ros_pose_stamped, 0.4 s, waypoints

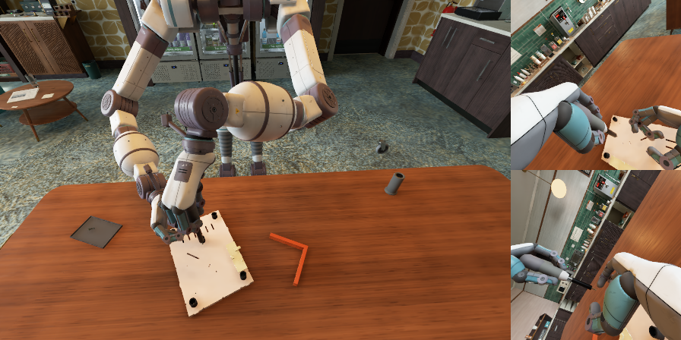R 723 -133 925, 31 95 6, 94 -30 -12, 21, tips 24 29 134, 25 87 135, 9 54 92. L 783 -95 1038, -4 8 -100, -93 36 6, 17, tips 23 -38 153, 34 -81 154, 8 -70 152. Base. Camera 1112 38 1487, -73 3 -68, 5 100 -2
right_pose: {position: {x: 0.7231, y: -0.1326, z: 0.9247}, orientation: {x: -0.578, y: -0.366, z: -0.563, w: 0.463}}
right_gripper: {position: 0.0209}
right_thumb: {thumb_x: 0.0242, thumb_y: 0.0292, thumb_z: 0.1341}
right_index: {index_x: 0.0253, index_y: 0.0872, index_z: 0.1353}
right_middle: {middle_x: 0.0089, middle_y: 0.0539, middle_z: 0.0923}
left_pose: {position: {x: 0.7832, y: -0.0946, z: 1.0378}, orientation: {x: -0.564, y: 0.825, z: 0.043, w: 0.006}}
left_gripper: {position: 0.0166}
left_thumb: {thumb_x: 0.0233, thumb_y: -0.0382, thumb_z: 0.1526}
left_index: {index_x: 0.0337, index_y: -0.0807, index_z: 0.1545}
left_middle: {middle_x: 0.0078, middle_y: -0.0697, middle_z: 0.1518}
base: {forward: 0.0000, left: 0.0000, turn_left: 0.000}

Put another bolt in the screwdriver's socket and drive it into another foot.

right_pose: {position: {x: 0.7149, y: -0.1371, z: 0.9069}, orientation: {x: -0.694, y: -0.364, z: -0.486, w: 0.386}}
right_gripper: {position: 0.0446}
right_thumb: {thumb_x: 0.0211, thumb_y: 0.0119, thumb_z: 0.1521}
right_index: {index_x: 0.0218, index_y: 0.1023, index_z: 0.1535}
right_middle: {middle_x: 0.0089, middle_y: 0.0539, middle_z: 0.0924}
left_pose: {position: {x: 0.8501, y: -0.1070, z: 0.9722}, orientation: {x: -0.504, y: 0.863, z: 0.038, w: 0.011}}
left_gripper: {position: 0.0018}
left_thumb: {thumb_x: 0.0275, thumb_y: -0.0690, thumb_z: 0.1414}
left_index: {index_x: 0.0301, index_y: -0.0596, index_z: 0.1464}
left_middle: {middle_x: 0.0085, middle_y: -0.0628, middle_z: 0.1488}
base: {forward: 0.0000, left: 0.0001, turn_left: 0.000}
